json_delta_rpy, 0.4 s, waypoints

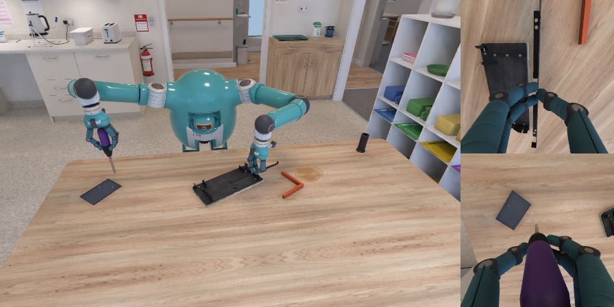R 474 -403 1021, 2 6 -100, 1 100 6, 24, tips 0 -20 144, 12 22 146, -12 20 146. L 536 192 888, -11 -6 -99, 91 39 -12, 0, tips 0 6 144, 12 -5 145, -12 -4 146. Base. Camera 1442 -44 1586, -83 12 -55, 14 99 0

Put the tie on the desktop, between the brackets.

{"right": {"position": {"x": -0.5, "y": -0.1, "z": 0.7}, "rotation": {"roll": 0.1, "pitch": 0.0, "yaw": 0.0}, "grip": 0.08, "thumb": {"thumb_x": 0.0, "thumb_y": 25.9, "thumb_z": -12.2}, "index": {"index_x": 0.0, "index_y": -24.1, "index_z": -9.2}, "middle": {"middle_x": 0.0, "middle_y": -20.9, "middle_z": -8.9}}, "left": {"position": {"x": 10.9, "y": -67.1, "z": -35.0}, "rotation": {"roll": -0.2, "pitch": -0.1, "yaw": 0.0}, "thumb": {"thumb_x": 0.0, "thumb_y": -26.0, "thumb_z": -17.0}, "index": {"index_x": 0.0, "index_y": 21.9, "index_z": -12.9}, "middle": {"middle_x": 0.0, "middle_y": 23.9, "middle_z": -14.0}}, "base": {"forward": 0.0, "left": -0.1, "turn_left": 0.0}}
